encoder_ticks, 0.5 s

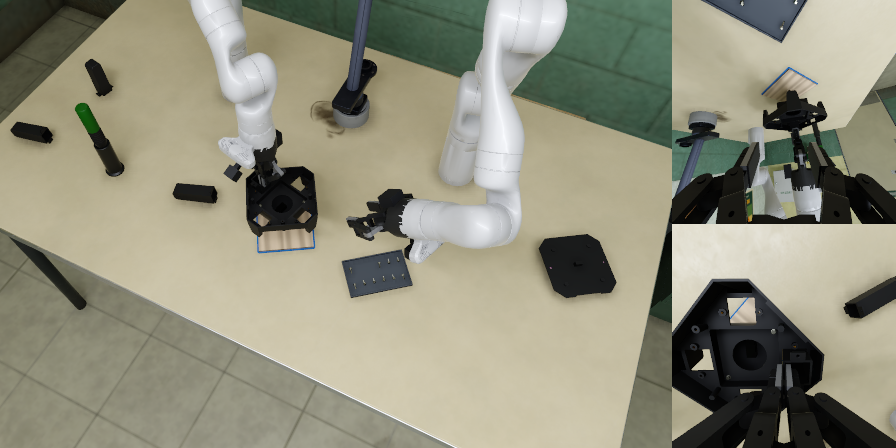R joints 20 31 -32 101 20 54 106, 384 -44 916, 0 -1 -100, -24 -97 1, 1. L joints -13 30 4 105 -44 80 -28, 421 220 991, -17 -74 -65, 94 -33 13, 54. Camera 1017 433 1987, -47 -22 -85, -43 90 1
2271,2400,1681,3198,2276,2667,3251,1,1895,2384,2094,3246,1547,2964,1728,54

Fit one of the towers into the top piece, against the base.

2279,2425,1694,3219,2295,2623,3236,0,1895,2384,2094,3246,1547,2964,1728,54
